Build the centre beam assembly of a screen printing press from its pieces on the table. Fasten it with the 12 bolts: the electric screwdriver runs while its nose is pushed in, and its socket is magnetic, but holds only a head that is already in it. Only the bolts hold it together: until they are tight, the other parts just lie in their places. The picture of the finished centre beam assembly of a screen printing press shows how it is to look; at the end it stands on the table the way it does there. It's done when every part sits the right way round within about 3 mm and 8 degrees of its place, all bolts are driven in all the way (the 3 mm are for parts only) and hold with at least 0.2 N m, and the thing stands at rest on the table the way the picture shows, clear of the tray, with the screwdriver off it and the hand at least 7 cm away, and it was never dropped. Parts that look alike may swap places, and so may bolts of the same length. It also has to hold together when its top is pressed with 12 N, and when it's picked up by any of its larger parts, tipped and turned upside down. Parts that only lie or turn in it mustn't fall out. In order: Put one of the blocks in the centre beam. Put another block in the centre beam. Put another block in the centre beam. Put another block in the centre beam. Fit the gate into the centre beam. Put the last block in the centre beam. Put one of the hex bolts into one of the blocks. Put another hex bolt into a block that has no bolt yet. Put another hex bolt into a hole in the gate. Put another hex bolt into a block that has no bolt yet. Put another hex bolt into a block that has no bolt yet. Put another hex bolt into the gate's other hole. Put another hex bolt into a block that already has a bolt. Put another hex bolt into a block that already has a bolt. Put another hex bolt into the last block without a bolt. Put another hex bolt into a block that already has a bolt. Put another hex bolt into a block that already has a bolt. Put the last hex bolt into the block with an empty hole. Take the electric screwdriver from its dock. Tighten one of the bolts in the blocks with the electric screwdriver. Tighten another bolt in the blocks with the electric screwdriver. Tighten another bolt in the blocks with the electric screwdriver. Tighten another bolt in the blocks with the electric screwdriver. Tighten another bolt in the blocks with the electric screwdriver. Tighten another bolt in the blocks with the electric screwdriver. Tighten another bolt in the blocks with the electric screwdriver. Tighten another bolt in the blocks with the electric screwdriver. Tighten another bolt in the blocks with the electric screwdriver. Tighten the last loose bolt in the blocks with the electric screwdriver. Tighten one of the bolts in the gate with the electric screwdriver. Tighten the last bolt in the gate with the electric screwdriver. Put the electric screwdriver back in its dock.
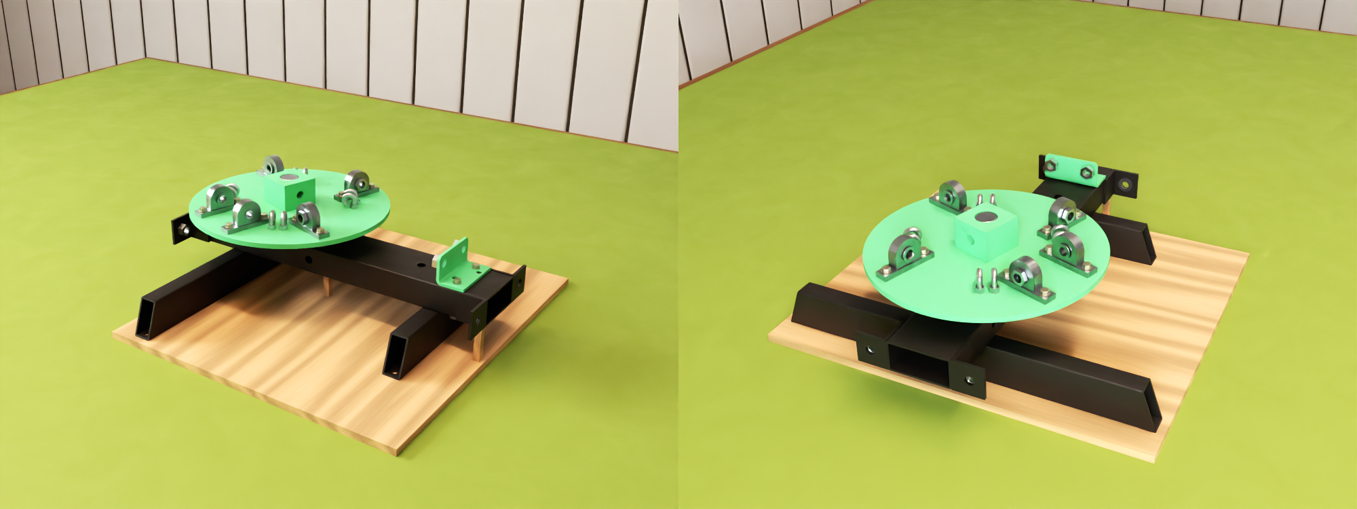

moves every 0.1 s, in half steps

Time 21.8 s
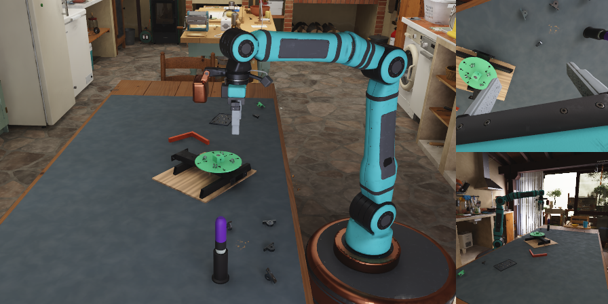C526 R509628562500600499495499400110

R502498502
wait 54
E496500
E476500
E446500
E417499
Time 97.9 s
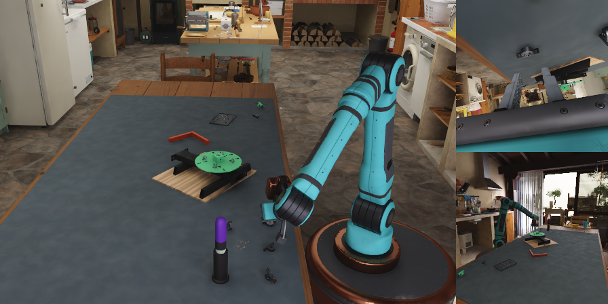C526 R538702558483560578402498480034

R505544515
R502524511500502500500
hold
hold
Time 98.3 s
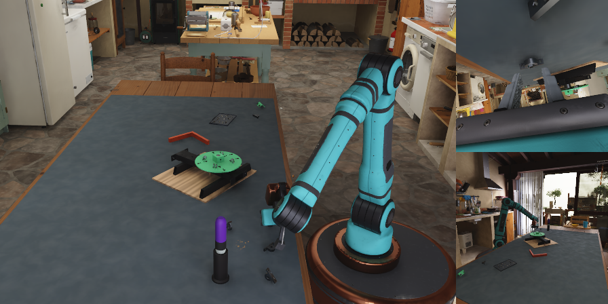C526 R538706560484559579402498481034

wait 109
R502498500500500500503
R501502504
R499508506503498496500
R498514510
R498514508502500498503
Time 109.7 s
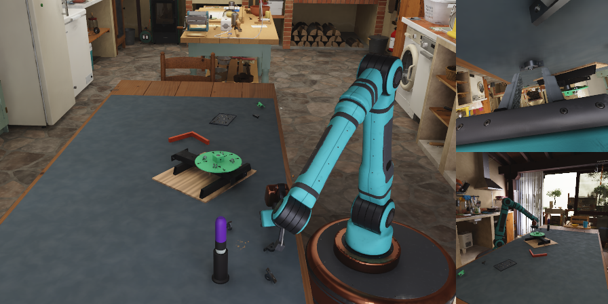C526 R538708560484559579402500480037

R498514508500500500495
R498510508
R499508506
hold
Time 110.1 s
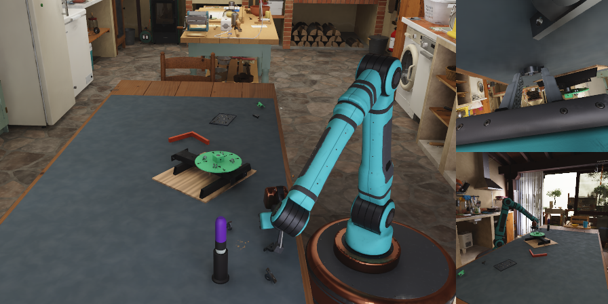C526 R537710561484559579402500480032

hold
R502500502
hold
R501498504500500500480
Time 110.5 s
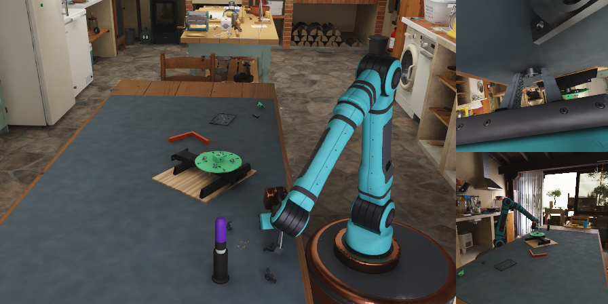C526 R537710562484559579402500480030

hold
hold
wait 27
R502494500498500500500
R502486500492500498500
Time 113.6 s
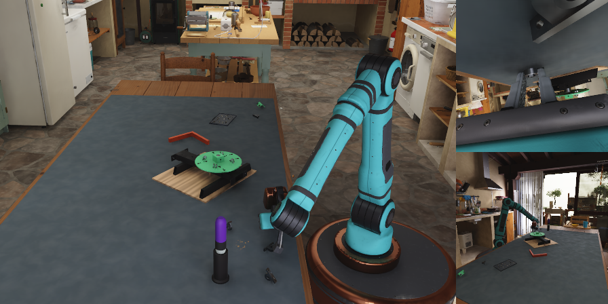C526 R537710562484559579402500480021

R504476503482500497500
R504476503465500493500
R504478503449502490500
R502484502435502489500
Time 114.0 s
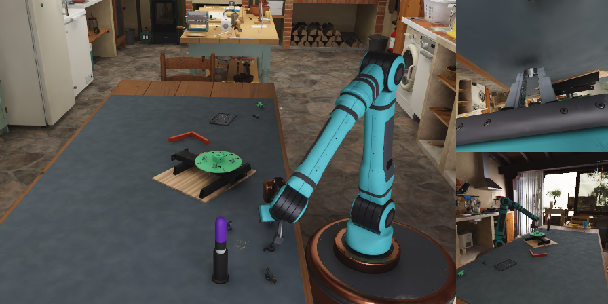C526 R538707562487571569402501481021

R502488500425502488500
R500490500419500487500
R500492500417500487500
R500496500417500487500
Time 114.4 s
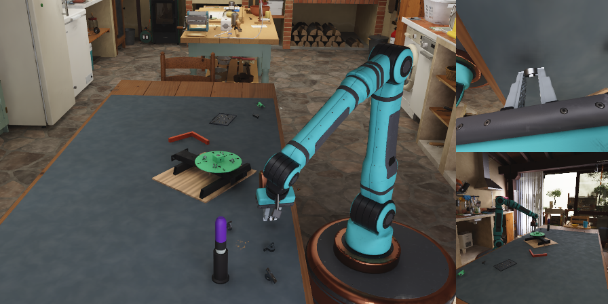C526 R538706562494594533402500481021

R502498502417502487500
R502502502417502487500
R500504502417502487500
R500506502419502488500
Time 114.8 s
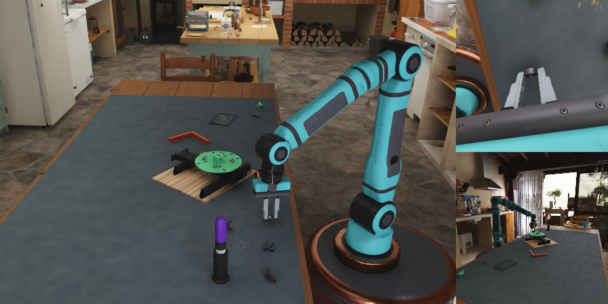C526 R538707562502599487402500482021

R500508502423502488500
R500510502433502490500
R500512502444502493500
R500516502463502494500
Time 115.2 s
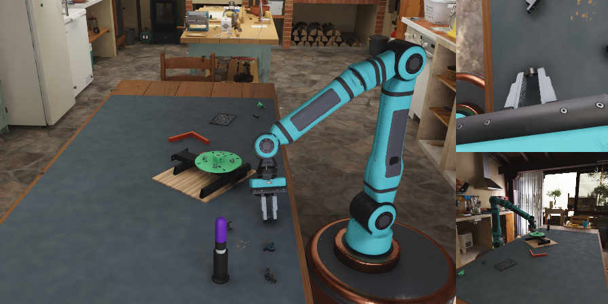C526 R537709562508587450401499483021

R500518502476500496500
hold
R502506500
hold
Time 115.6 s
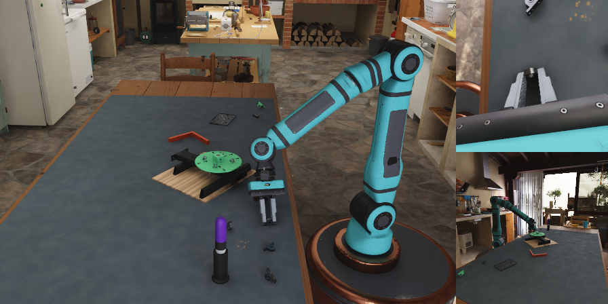C526 R537711562509581442401499484021

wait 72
R502500500
hold
R502498500
hold
hold
hold
hold
hold
hold
hold
hold
hold
hold
hold
hold
hold
hold
hold
hold
hold
hold
hold
hold
hold
hold
hold
hold
hold
hold
hold
hold
hold
hold
hold
hold
hold
hold
hold
hold
hold
hold
hold
hold
hold
R502498500500500500514
